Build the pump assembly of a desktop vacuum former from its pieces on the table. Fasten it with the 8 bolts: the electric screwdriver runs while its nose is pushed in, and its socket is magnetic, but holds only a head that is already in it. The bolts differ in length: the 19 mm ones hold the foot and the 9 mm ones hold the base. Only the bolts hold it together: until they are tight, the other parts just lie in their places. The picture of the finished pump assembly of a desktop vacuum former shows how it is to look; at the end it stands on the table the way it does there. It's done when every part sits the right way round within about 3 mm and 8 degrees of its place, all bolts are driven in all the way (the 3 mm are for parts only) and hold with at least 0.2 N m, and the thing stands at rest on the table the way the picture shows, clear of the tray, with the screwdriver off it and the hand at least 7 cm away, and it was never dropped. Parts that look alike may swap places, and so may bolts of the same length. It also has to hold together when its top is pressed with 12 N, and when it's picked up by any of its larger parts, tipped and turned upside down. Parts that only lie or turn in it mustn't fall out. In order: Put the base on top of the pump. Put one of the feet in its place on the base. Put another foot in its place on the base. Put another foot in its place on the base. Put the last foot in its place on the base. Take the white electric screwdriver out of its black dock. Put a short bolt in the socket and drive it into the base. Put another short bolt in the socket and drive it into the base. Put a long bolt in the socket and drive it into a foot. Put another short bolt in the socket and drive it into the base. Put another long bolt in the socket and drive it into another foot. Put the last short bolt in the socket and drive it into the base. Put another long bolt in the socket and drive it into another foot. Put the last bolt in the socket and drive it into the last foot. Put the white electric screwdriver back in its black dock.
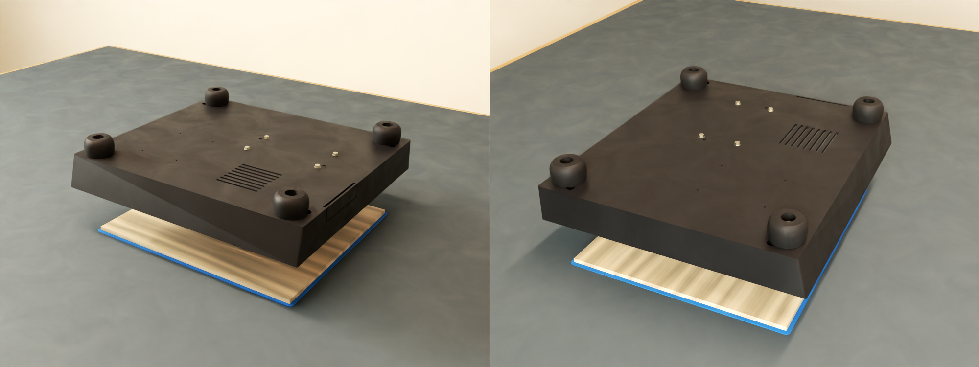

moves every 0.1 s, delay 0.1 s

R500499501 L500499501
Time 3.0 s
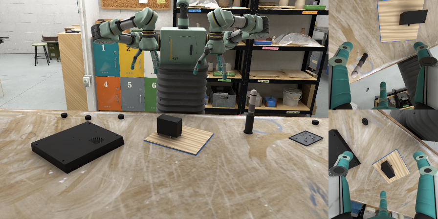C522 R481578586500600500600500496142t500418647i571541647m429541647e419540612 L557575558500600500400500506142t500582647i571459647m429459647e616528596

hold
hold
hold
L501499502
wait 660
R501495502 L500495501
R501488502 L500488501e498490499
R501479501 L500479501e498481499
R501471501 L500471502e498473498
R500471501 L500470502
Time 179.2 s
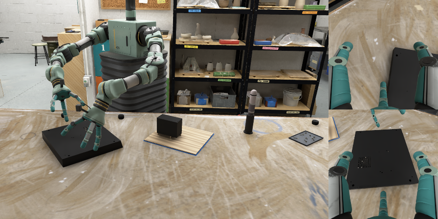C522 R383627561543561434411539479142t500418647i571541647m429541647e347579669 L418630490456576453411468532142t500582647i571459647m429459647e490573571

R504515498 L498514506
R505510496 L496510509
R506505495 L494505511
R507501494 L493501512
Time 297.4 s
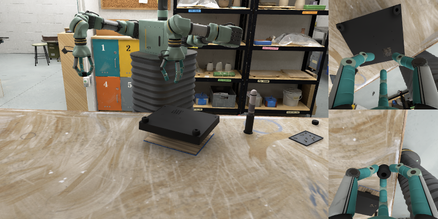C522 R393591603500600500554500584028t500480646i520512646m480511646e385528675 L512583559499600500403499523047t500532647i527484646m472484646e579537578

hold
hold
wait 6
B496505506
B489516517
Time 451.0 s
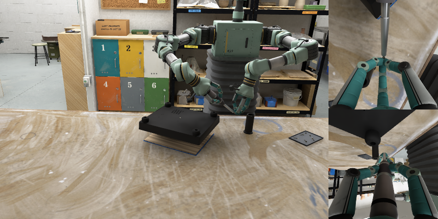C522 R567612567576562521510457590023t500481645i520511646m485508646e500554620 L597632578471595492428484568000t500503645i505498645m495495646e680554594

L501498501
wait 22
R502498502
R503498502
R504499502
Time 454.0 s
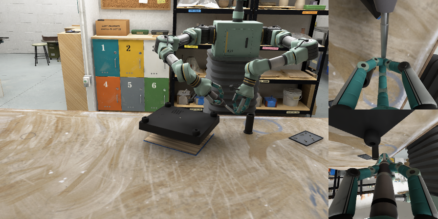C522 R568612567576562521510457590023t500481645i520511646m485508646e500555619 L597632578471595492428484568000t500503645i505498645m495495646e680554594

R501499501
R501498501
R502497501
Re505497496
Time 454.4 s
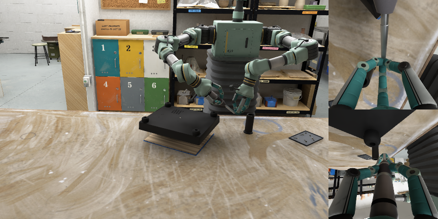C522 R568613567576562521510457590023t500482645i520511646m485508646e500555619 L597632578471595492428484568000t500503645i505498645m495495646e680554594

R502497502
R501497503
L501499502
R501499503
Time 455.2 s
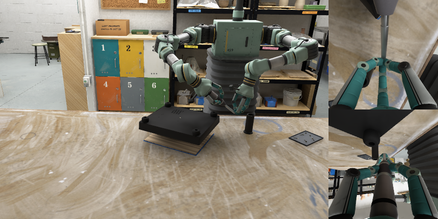C522 R569613568576562521510457590023t500481645i520511646m485508646e501554619 L597632578471595492428484568000t500503645i505498645m495495646e679554594

hold
R502497501
hold
R502497501500500501500
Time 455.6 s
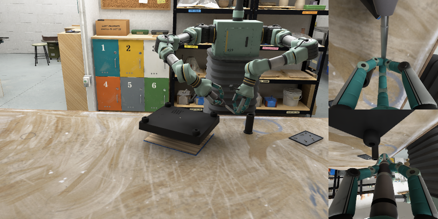C522 R569613568576561521510457590023t500482645i520511646m485508646e501554619 L597632578471595492428484568000t500503645i505498645m495495646e679554594

hold
R501498502
hold
hold
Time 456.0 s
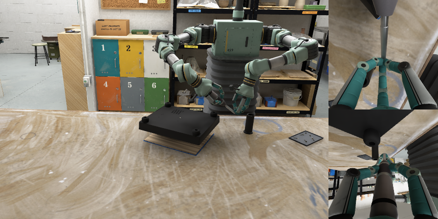C522 R569613568576562521510457590023t500482645i520511646m485508646e501554619 L597632578471595492428484568000t500503645i505498645m495495646e679554594

R501499502
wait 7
R500497501i460477467
R498495501
R496493500
R492490498
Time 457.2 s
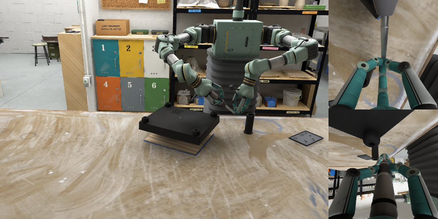C522 R569613568576562521510457590023t500482645i520511646m485508646e501554619 L597632578471595492428484568000t500503645i505498645m495495646e679554594

R488486497
R486485496
R489486497 L501500501m536523462
R492490499
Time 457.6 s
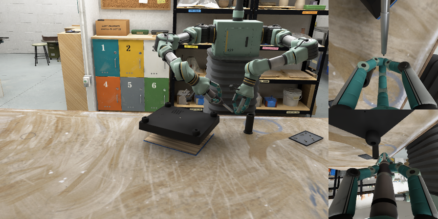C522 R566611567576562521510457590023t500482645i520511646m485508646e500552620 L597632578471595491428484568000t500503645i505499645m495495646e679554594

R496493500
hold
hold
hold
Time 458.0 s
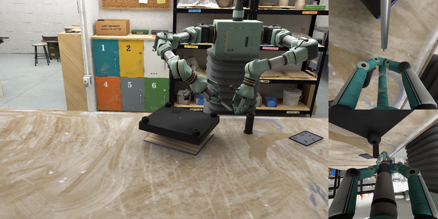C522 R563608566576562521510457590023t500482645i520511646m485508646e500551620 L597632578471595492428484568000t500503645i505499645m496495646e679554594

hold
hold
hold
hold
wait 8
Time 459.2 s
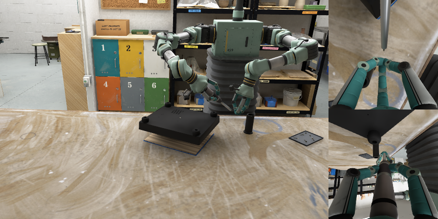C522 R563608566576562521510457590023t500482645i520511646m485508646e500551620 L597632578471595492428484568000t500503645i505499645m496495646e679554594

hold
hold
hold
Rm537483469
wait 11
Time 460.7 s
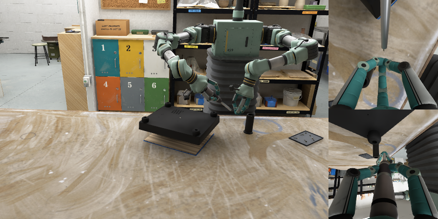C522 R563608566576562521510457590023t500482645i520511646m485508646e500551620 L597632578471595492428484568000t500503645i505499645m496495646e679554594

hold
hold
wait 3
Ri459478467
hold
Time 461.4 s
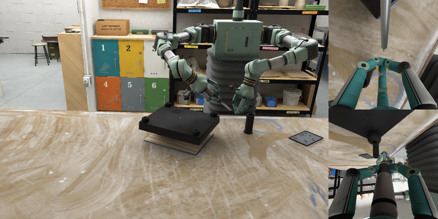C522 R563608566576562521510457590023t500482645i520511646m485508646e500551620 L597632578471595492428484568000t500503645i505499645m496495646e679554594

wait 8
Rm537483470
hold
Ri460477467
hold
hold
hold
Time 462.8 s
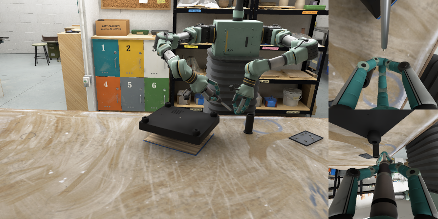C522 R563608566576562521510457590023t500482645i520511646m485508646e500551620 L597632578471595492428484568000t500503645i505499645m496495646e679554594

hold
hold
hold
hold
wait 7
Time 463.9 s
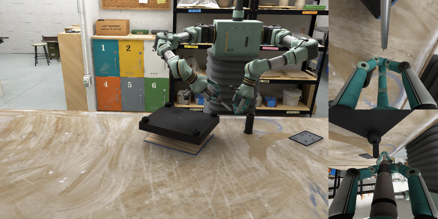C522 R563608566576562521510457590023t500482645i520511646m485508646e500551620 L597632578471595492428484568000t500503645i505499645m496495646e679554594

hold
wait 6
L502498502t500471477i465519464m535523463
R498495501500500501500 L505497503t500479485i473514476m527519475
R494491500499500503500 L509493504t500496496i491503493m509508492
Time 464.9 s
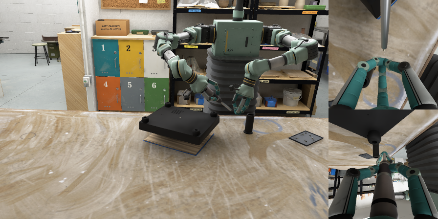C522 R563608566576562521510457590023t500482645i520511646m485508646e500551620 L597632578471595492428484568000t500503645i505499645m496495646e679554594

R485483499498500506500 L510481504t500509501i505495501m494500500
R477474498497500509500 L511468503500499500500t500510501i507494501m493498500
R468464497496500512500 L521461495502493499500i506494502m494498501
R461458495495500515500 L535464488505485498500t500504501
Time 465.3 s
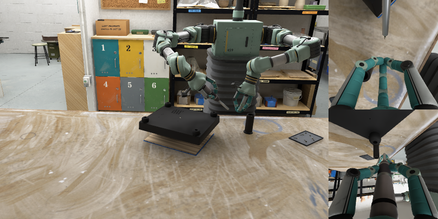C522 R559605565572566520512459590023t500482645i520511646m485508646e499547621 L599628579471595491428484567003t500510646i508496645m492495646e682551594

R455454494495500517500 L550479480508478497500
R453452494494500518500 L559495476509474496500
R451454494494500519500 L564508474509472495500
R448459494493500521500 L566513474508471495500
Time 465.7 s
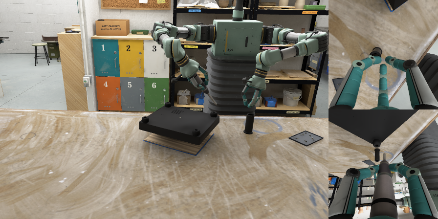C522 R545592563560578516518467592023t500482645i520511646m485508646e497536623 L612620573476597493416483551012t500514647i512493647m488493647e692545596

R443468493493500522500 L566516474508470495500
R440478492493500523500 L566516475507470495500
R438490492493500524500 L566517475507470494500
R438501491493500525500 L566517474506470494500
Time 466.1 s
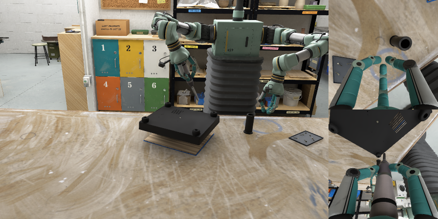C522 R527582560541591510525479594023t500482645i520511646m485508646e497525626 L632625564483598495403484520012t500514647i512493647m488493647e702547599

R438509491492500525500 L565517474506470494500
R440514492493500524500 L564516473505470494500
R450518494494500520500 L564516474504470493500
R462521496495500515500 L563517475503471493500
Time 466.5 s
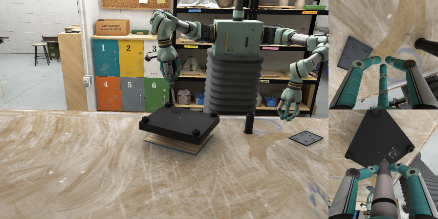C522 R509583557519598503529491595023t500482645i520511646m485508646e497522627 L650630556490599497401489491012t500514647i512493647m488493647e708549602

R477520499 L555520479502475494500
R489516500498500505500 L543524484502480495500
R497510501 L527523491501488497500
L514520496
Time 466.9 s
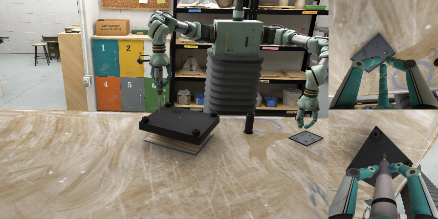C522 R496590555504600498529500596023t500482645i520511646m485508646e495525628 L669636548497600499408497461012t500514647i512493647m488493647e710553603

L506512499
L502506501
hold
R501497502
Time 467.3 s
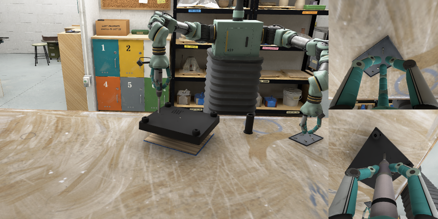C522 R495593555502600498529501596023t500482645i520511646m485508646e495526628 L674643546499600500411499454012t500514647i512493647m488493647e709557603

hold
hold
hold
hold
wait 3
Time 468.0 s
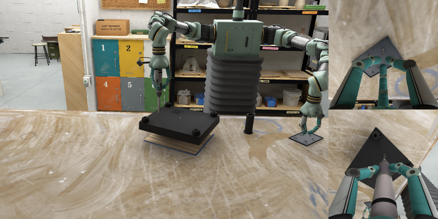C522 R495592555502600498529501596023t500482645i520511646m485508646e495526628 L674643546499600500411499454012t500514647i512493647m488493647e709557603

hold
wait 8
Ri459477466
hold
hold
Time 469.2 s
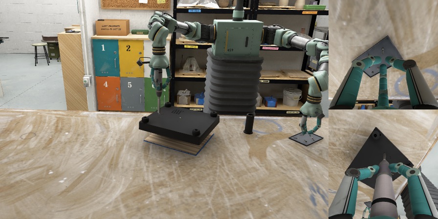C522 R495592555502600498529501596023t500482645i520511646m485508646e495526628 L674643546499600500411499454012t500514647i512493647m488493647e709557603

hold
hold
hold
hold
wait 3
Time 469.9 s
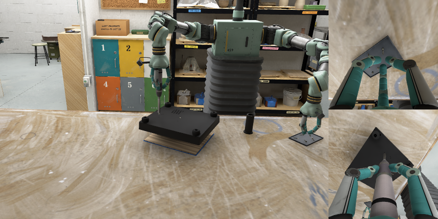C522 R495592555502600498529501596023t500482645i520511646m485508646e495526628 L674643546499600500411499454012t500514647i512493647m488493647e709557603

hold
hold
hold
Rm537484470
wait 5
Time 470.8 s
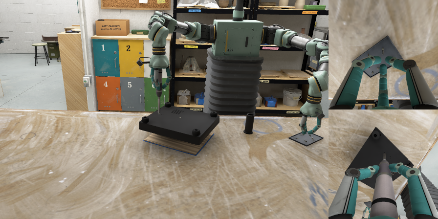C522 R495592555502600498529501596023t500482645i520511646m485508646e495526628 L674643546499600500411499454012t500514647i512493647m488493647e709557603

hold
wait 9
Ri460476466
hold
hold
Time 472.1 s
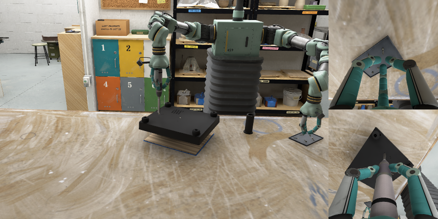C522 R495592555502600498529501596023t500482645i520511646m485508646e495526628 L674643546499600500411499454012t500514647i512493647m488493647e709557603

hold
hold
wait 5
R501498502
R501501501 L501502502
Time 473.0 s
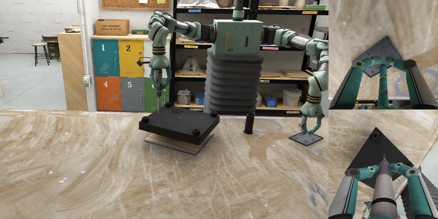C522 R495592555502600498529501596023t500482645i520511646m485508646e495526628 L674643546499600500411499454012t500514647i512493647m488493647e709557603

R501504501i459477466 L501507502
R501506501 L501515502
R502506501 L500520502
L500521502500499499500
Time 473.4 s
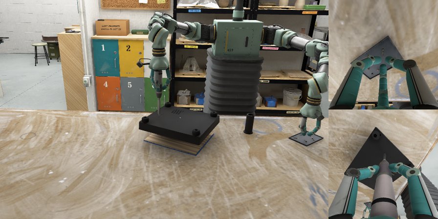C522 R495594555502600498529501596023t500482645i520511646m485508646e495526628 L674646546499600500411499454012t500514647i512493647m488493647e708558603

L500519502
R501498502 L501515502
L502510502499500500500
hold
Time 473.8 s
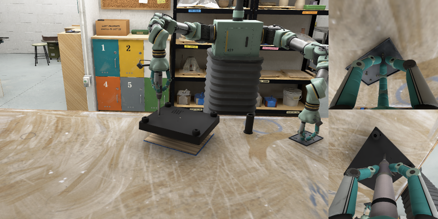C522 R495596555503600498529501596023t500482645i520511646m485508646e495527628 L674652546500600500412500453012t500514647i512493647m488493647e706562603

L501502502
hold
hold
hold
Li501500500m499500500
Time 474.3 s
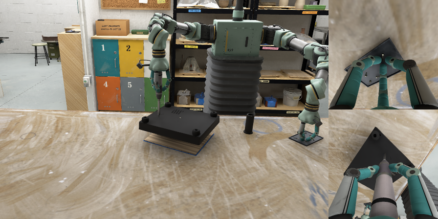C522 R495596555503600498529501596023t500482645i520511646m485508646e495527628 L674653546500600499411499454011t500514646i512493647m488493646e706563603

hold
hold
hold
Lm499500501
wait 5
Lt500501501
Lm498499501
hold
hold
hold
Lt500502501
Rm537485471
hold
hold
hold
hold
Rt501528482 Lt500503500
Lt500503500
Lt500498501i497501500m501501501
R502501501 Lt500496501i496502501m503502501
R502505501 Li496502500m504502500
R502505501 Lt500494500i495503500m505503500
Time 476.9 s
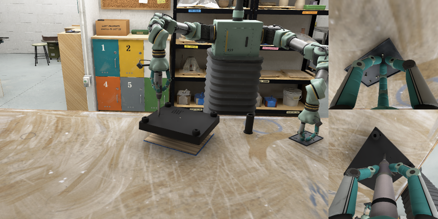C522 R495596555502600498529501596023t500482645i520511646m485508646e495527627 L674653546500600499411499454009t500513647i511494647m489493647e706563603

Lt500494500i495503500m505503500
Lt500494500i495503500m504503500
R501498502 Lt500489494i486508491m514508491
Lt500476484i471517476m529517476
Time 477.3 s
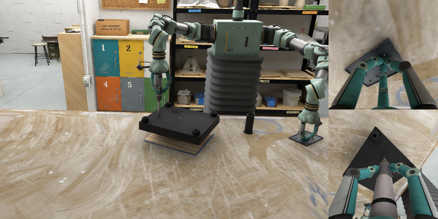C522 R495597555503600498529501596023t500482645i520511646m485508646e495528627 L674652546500600499411499454000t500508648i507496648m493496648e706563603

Lt500467474i462521459m539522459
Li463520461
Lm538522461
L502498502i464520462
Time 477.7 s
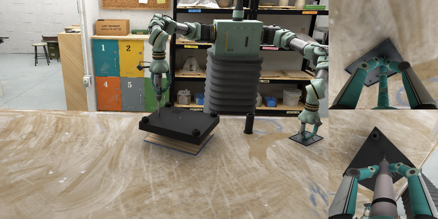C522 R495598555503600498529501596023t500482645i520511646m485508646e495528627 L674653546500600499411499454000t500504646i504499646m494497646e706563603

L501495502
L501489502
L501483501
L501477501
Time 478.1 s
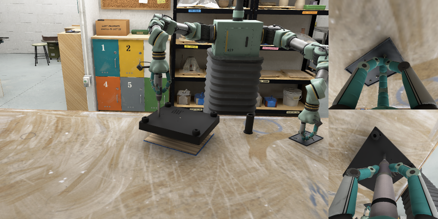C522 R495598555503600498529501596023t500482645i520511646m485508646e495528627 L674653546500600499411500454000t500504646i504499646m495497646e706563603

L501474502
L501476502
L501481502
L501487502
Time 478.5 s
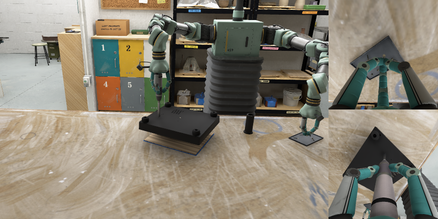C522 R495598555502600498529501596023t500482645i520511646m485508646e494528627 L674645546500600499411499454000t500504646i504499646m495496646e709558603

hold
hold
Ri459476465
hold
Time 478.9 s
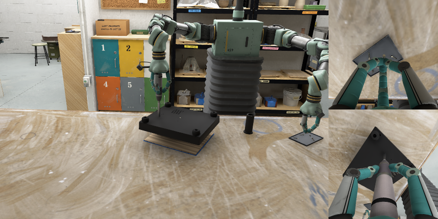C522 R495598555503600498529501596023t500482645i520511646m485508646e494528627 L674642547500600499411500454000t500504646i504499646m495496646e709556603

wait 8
Rt501528482
Rt501528482
Rt501528482
Rt501528482
Rt501528482i459477465
Rt501528482
Rt501528482m537484471
R502498502
R502503502
R502509502
R501514502
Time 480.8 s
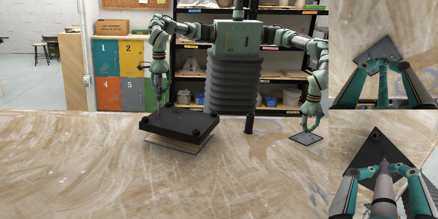C522 R495598555502600498529501596023t500482645i520511646m485508646e494528627 L674642547500600499411500454000t500504646i504499646m495496646e709556603

R501518502
R501519501
R500521501t500529482i460478469m536480469
R499523501i459478468
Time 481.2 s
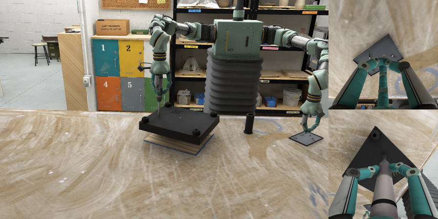C522 R496599555502600497529502596023t500482645i521511646m485508645e495530627 L675642547500600499411499454000t500504646i504499646m495496646e709556603

R498524502
Rt500528482
hold
hold
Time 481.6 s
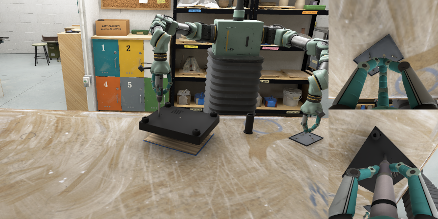C522 R496599555501600497530502595023t500482645i521511646m485508645e495530626 L675642547500600499411499454000t500504646i504499646m495496646e708556603

hold
hold
hold
hold
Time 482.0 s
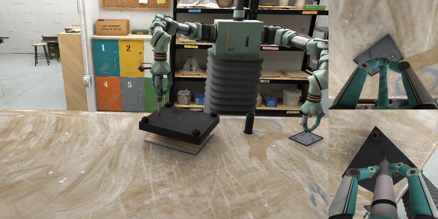C522 R496599555501600497530502596023t500482645i521511646m485508645e496530626 L675642547500600499411499454000t500504646i504499646m495496646e708557603

hold
hold
hold
hold
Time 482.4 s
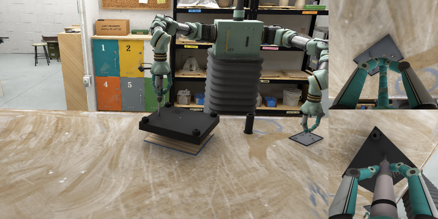C522 R496599555501600497530502596023t500482645i521511646m485508645e496530626 L675642547500600499411499454000t500504646i504499646m495496646e708556603

R497523503
R497525503
R497526503
R498527503
